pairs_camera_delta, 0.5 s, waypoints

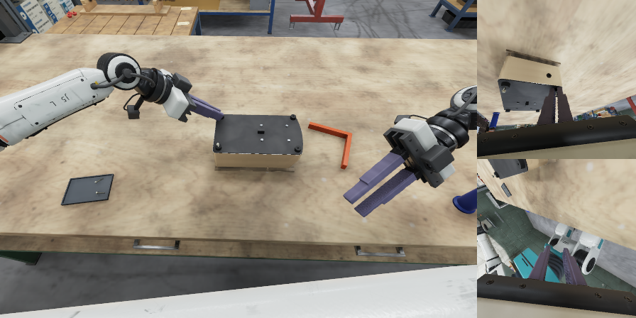R 231 84 415, -72 68 14, 68 67 28, 30. L -61 -125 598, 62 15 77, -48 -71 52, 6. Base. Head -5 55. Camera 1278, 0 -58 -82

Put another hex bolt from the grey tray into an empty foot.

L: position x=+0 y=+1 z=+2 grip=-6 | base forward=+0 left=+0 turn_left=+0.0
